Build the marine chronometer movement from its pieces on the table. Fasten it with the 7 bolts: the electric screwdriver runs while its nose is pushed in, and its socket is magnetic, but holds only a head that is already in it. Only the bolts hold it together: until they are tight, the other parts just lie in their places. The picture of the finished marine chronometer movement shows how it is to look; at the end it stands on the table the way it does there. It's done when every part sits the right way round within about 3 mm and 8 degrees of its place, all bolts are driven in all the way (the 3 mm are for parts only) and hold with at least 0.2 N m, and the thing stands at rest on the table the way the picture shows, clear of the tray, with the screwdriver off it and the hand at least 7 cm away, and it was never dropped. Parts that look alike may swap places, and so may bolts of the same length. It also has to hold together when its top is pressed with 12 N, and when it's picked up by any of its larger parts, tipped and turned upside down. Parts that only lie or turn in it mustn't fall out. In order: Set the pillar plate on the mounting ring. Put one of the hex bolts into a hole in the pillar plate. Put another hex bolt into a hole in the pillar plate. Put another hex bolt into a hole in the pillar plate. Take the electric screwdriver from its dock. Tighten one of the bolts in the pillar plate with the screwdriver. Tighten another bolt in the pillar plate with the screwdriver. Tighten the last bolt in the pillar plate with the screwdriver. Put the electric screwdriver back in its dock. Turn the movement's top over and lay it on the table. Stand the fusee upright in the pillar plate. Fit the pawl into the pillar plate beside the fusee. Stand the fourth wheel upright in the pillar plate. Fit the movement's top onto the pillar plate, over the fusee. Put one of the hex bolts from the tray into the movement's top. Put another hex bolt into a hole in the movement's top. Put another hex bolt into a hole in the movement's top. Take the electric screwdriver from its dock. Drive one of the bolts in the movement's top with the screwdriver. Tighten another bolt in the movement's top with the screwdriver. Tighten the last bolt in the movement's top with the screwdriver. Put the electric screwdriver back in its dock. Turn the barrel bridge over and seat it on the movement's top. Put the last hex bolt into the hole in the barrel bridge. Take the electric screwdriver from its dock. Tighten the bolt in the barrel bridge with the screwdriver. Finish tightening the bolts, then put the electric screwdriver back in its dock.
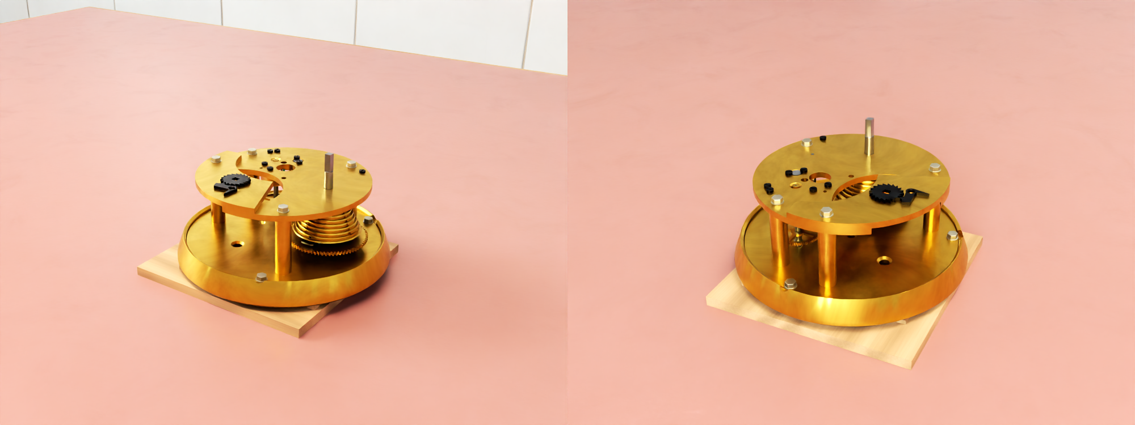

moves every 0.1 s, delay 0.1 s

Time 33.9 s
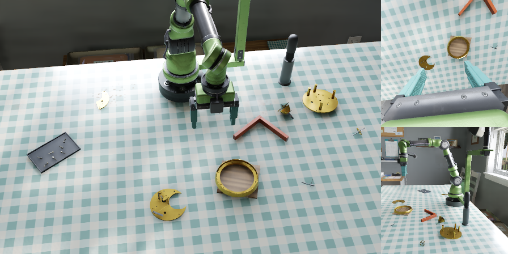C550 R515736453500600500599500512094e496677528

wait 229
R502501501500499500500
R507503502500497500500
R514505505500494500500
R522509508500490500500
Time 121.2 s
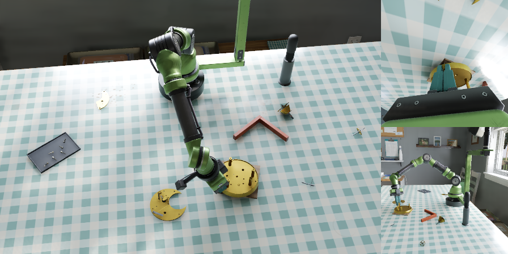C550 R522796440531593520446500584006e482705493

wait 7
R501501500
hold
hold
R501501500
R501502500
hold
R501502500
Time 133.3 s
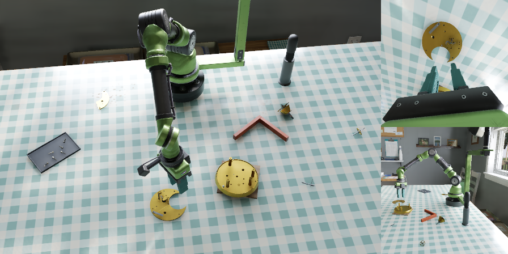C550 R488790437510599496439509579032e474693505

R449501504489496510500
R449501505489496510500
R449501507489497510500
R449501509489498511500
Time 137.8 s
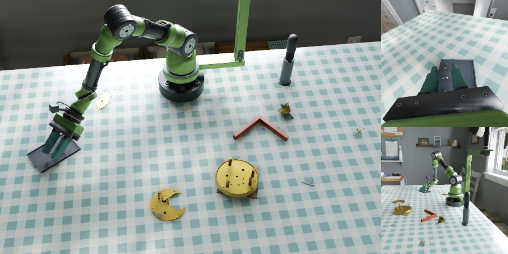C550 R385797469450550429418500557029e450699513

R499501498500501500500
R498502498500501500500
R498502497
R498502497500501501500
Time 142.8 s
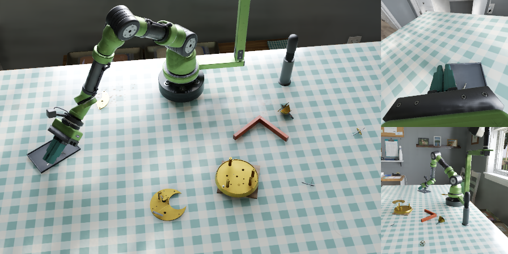C550 R388794462450553431423509563006e454696513

R535485486496507485500
R538487486496508485500
R539489486496509484500
R540490486496509484500
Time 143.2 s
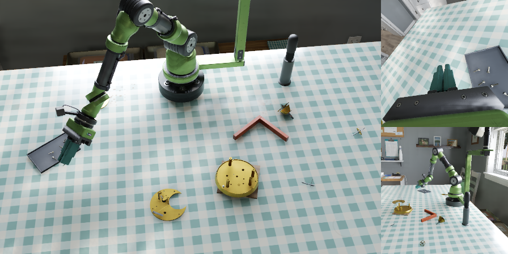C550 R402788457454559434434527570006e462689516

R541492488496509484500
R541494490497509485500
R541495491497509485500
R541494492497510485500
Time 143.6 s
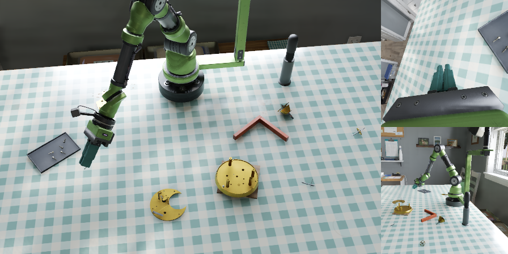C550 R423785451460566437455546577006e473682521

R540495493497510484500
R540496494498510484500
R540497496498510485500
R540496497498511486500
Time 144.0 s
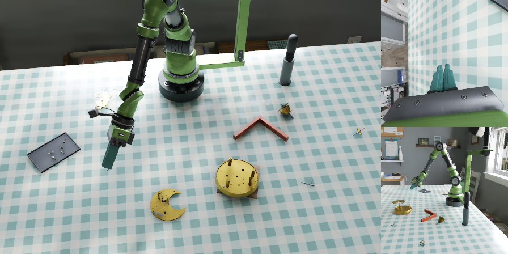C550 R440783449467573440480557580006e482679525

R539496498498511486500
R538496498499511485500
R538497499499512485500
R540498500499512486500
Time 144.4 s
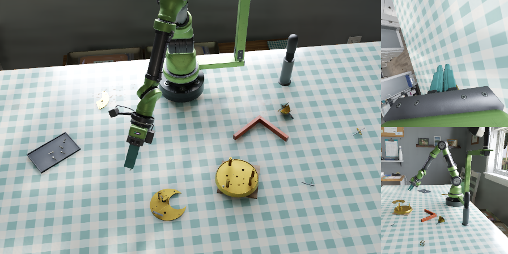C550 R455781448472577443504560580006e489677527

R540499502500512486500
R540499503500512486500
R540499504500512487500e533503509
R540500506500512487500
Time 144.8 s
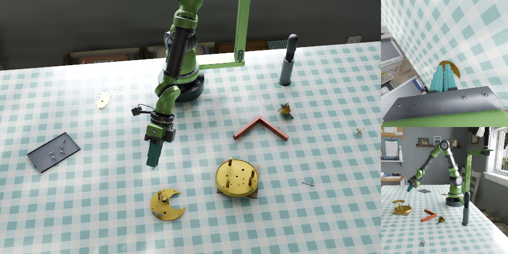C550 R472781449479582447531557576006e502677530

R540500506500512487500
R538500506501513486500
R537501507501513487500
R536502508502512487500
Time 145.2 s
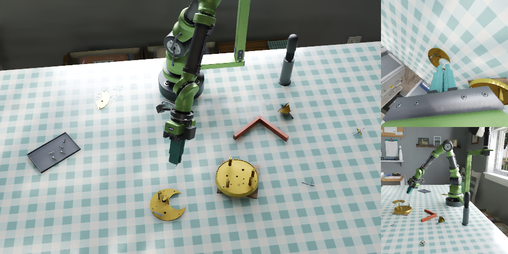C550 R491781453487587452559546566006e517679536

R535502510502513487500e507500511
R535502512502513487500e495495511
R536503514502513488500e487493509
R535504514503514488500
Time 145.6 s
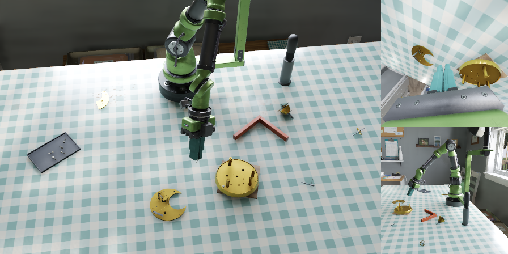C550 R505782457493589456576533556006e518679540

R533504514503515487500
R532505514503514488500
R531506515503514488500
R530508514504514489500
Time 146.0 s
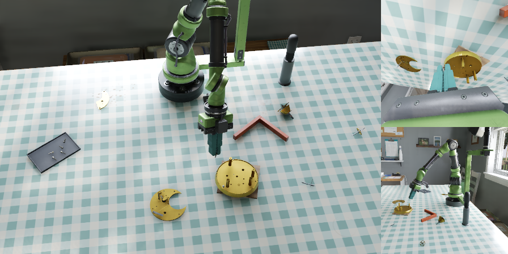C550 R519784463500592460591516539006e515677542

R526512512504512490500e501501494
R521516509503510492500
R513518505502507494500e502504487
R508517502501504497500
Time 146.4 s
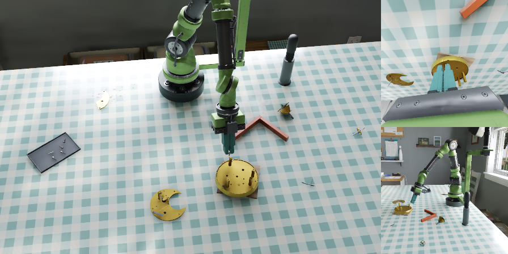C550 R530789468506593464597502523006e516678541

R504512500
R502508499500500499500
R501504499
hold
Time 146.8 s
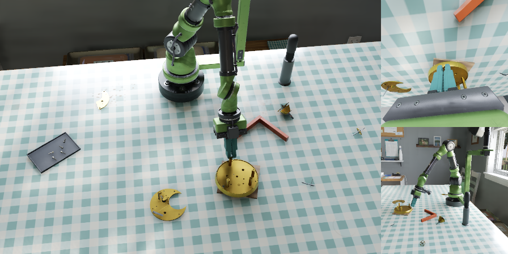C550 R531794468508593465598500521006e517680536

R500500500
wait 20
R500501500
hold
R501502500
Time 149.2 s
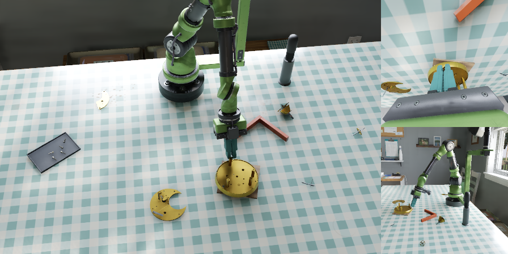C550 R531795468508593465598500521006e517680535

R501502500
R500502500
R500502500
R500503500
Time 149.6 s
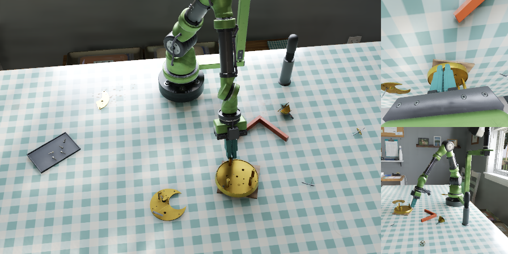C550 R531796468508593465598500521006e517680535

hold
R500502500
R500502500
R500502500
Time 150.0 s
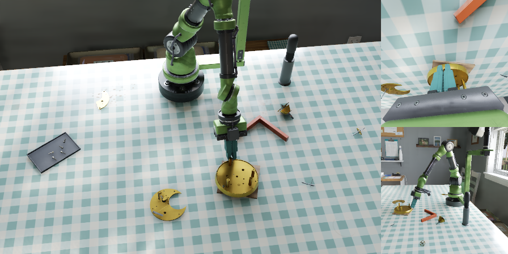C550 R531796468508593465598500521006e517680534

hold
hold
hold
hold
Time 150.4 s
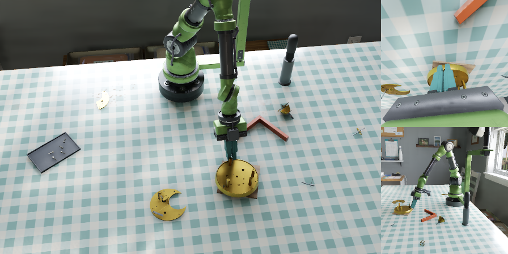C550 R531797468508593465598500521006e517681533

hold
hold
hold
hold
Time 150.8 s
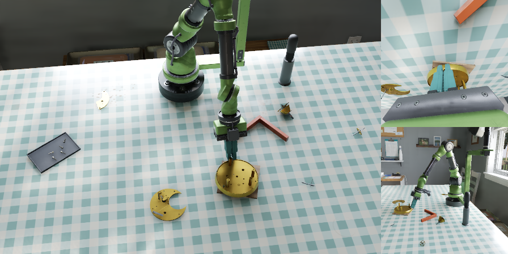C550 R531797468508593465598500521006e517681533

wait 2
R500501500
hold
R500502500
hold
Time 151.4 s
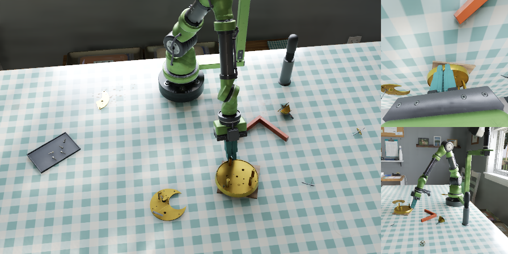C550 R531797468508593465598500521006e518681533

R500501500
R500501500
hold
hold
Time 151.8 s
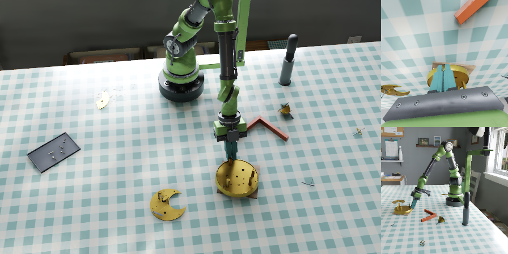C550 R532798468508593465598500521006e518681533

R500500500500500500514
R500500500500500500505
hold
hold
hold
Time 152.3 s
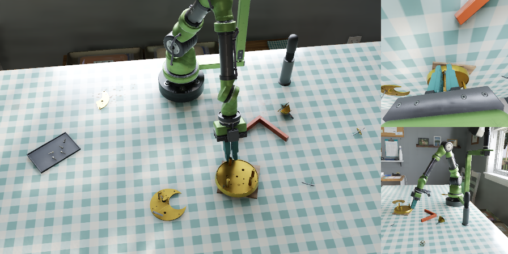C550 R531798468508593465598500521019e518681533

hold
hold
hold
hold
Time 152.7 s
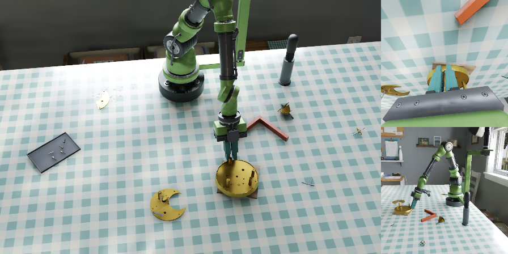C550 R531798468508593465598500521011e518681533

R500498500
R500496501
R500493503
R499491504
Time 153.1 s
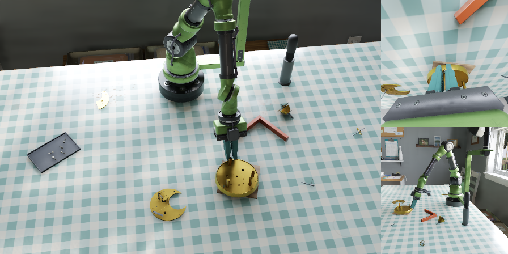C550 R531797468508593465598500521011e517681533

R499490504
R499490503
R500492503e495496507
R500494502
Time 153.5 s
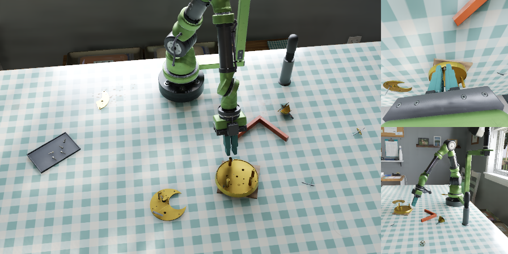C550 R531792470508593465598500521011e516679538

hold
hold
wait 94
R497499500501500500500
R492496498502500500500e491498496
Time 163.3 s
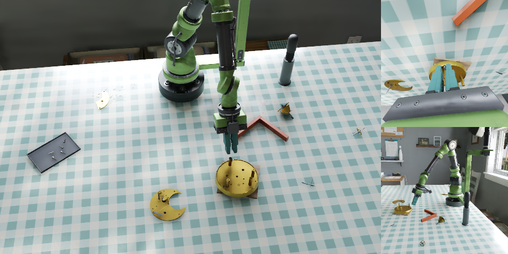C550 R531791470508593465598500521011e514678539

R484493494504501500521
R475491491507502500500
R466490489510502500500
R458489487512502500500
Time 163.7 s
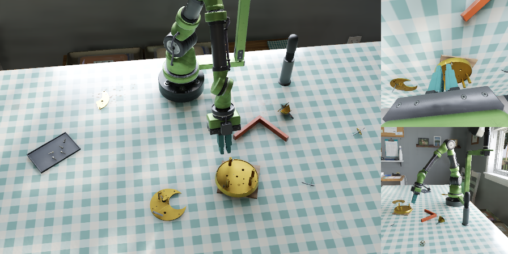C550 R524789468507595471598498520011e510677537

R453490487512502500500
R451493489512502500500
R450496492512503500500
R449496493512503500500
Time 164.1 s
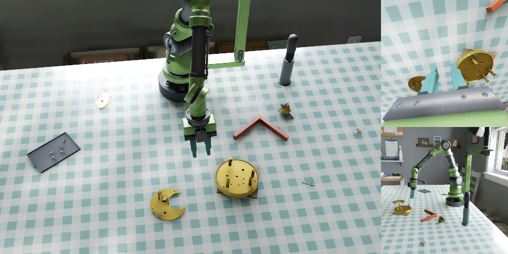C550 R502784462507599491599494515032e504679527

R449497494512503501500
R449498495512502501500
R449499497512502501500
R448500499512503501500
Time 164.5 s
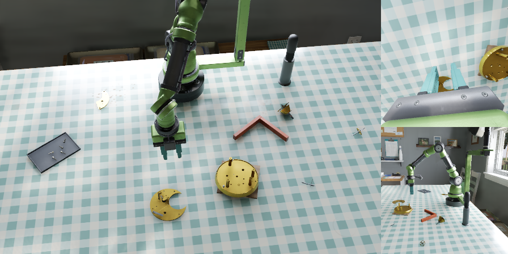C550 R482783460507600506599493511032e501683517

R448501501512503501500
R448502504512502501500
R448502507511502501500
R449503509511502501500
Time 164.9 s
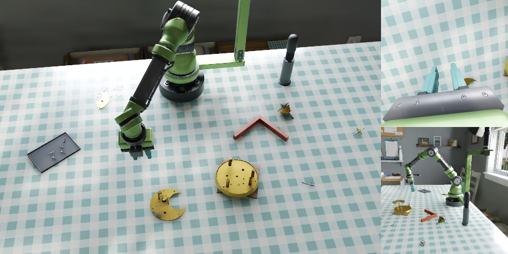C550 R457783461506596526600492505032e490694502

R449504511511502502500
R449506512511502502500
R450507514511502501500e473529482
R451508516511502502500
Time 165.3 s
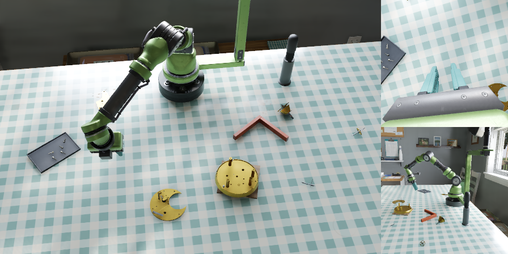C550 R437785465506591540600493501032e481702496

R452508518511502502500
R453509520511502502500
R454511522510502502500
R455512524510501502500
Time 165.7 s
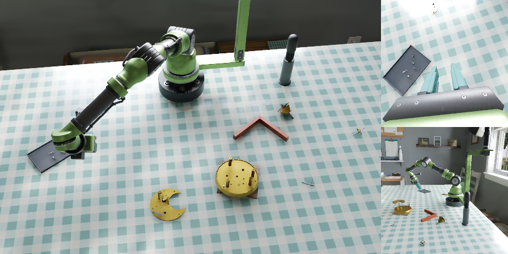C550 R413789474505582557600496496032e464719490

R459512522510501502500
R465512519509501502500
R473510515506501501500
R482507511504500501500
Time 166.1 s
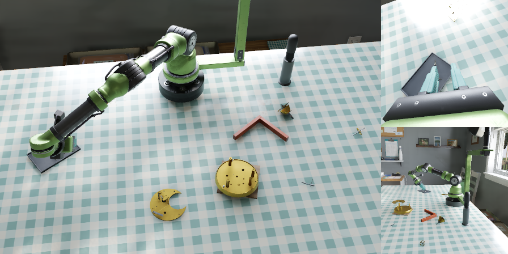C550 R398794482505574567600499494032e454730490

R490504506502500501500
hold
hold
hold
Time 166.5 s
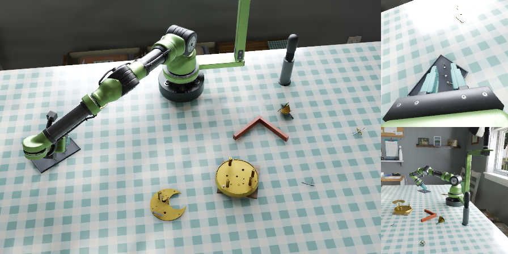C550 R393796485504572569600500494032e450734491

hold
R500500500
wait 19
R499500501500500500480
R499501502
R500502502500501500500
R501502502
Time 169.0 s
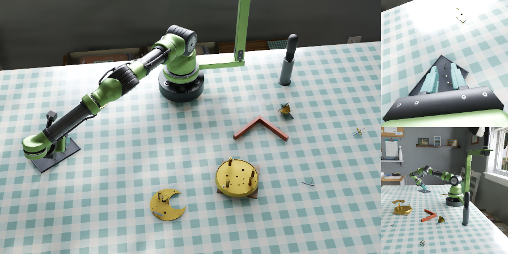C550 R393796485504572569600500494032e449734492

R500501503500501500500
R500501502500501500500
R499502502
R500503503500501500500
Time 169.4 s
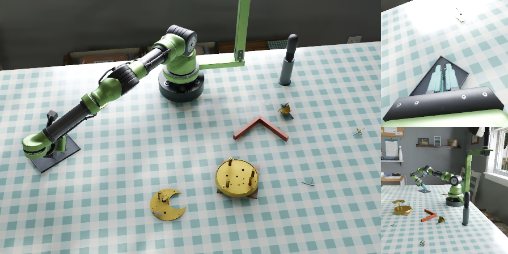C550 R393796486505572569600500492012e449734492

R500504504
R500505504
R501506505
R501506505
